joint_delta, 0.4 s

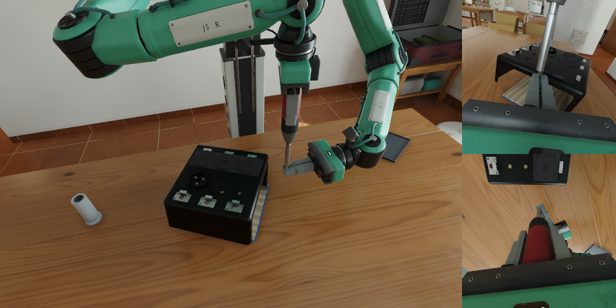R joints 74 22 -77 102 76 -98 2, 541 -23 324, 1 2 -100, -97 26 -1, 36. L joints 26 25 -50 78 -53 52 -99, 541 -14 152, 0 -100 -9, -100 0 0, 2. Torso joints 783. Camera 963 -194 624, -74 7 -67, 16 98 -8

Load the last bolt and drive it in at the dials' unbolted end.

R495500494497498499499464 L499500503501503502498499
